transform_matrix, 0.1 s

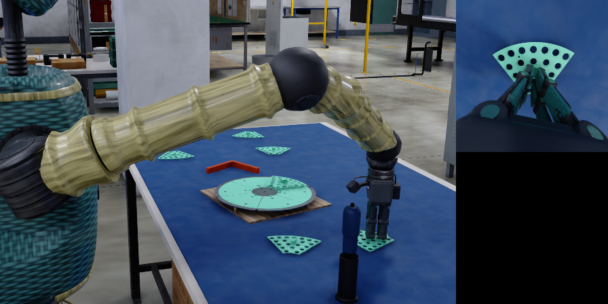R 891 -93 28, 0 0 -100, 40 92 0, 7. Base. Camera 107 -1346 646, 28 92 -27, 96 -29 0
matrix: -0.916 0.401 0.001 0.891 0.401 0.916 0.004 -0.093 0.001 0.004 -1.000 0.028; gripper: 0.007
base: 0.000 0.000 0.000

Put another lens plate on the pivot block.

matrix: -0.916 0.401 0.001 0.891 0.401 0.916 0.004 -0.093 0.001 0.004 -1.000 0.033; gripper: 0.000
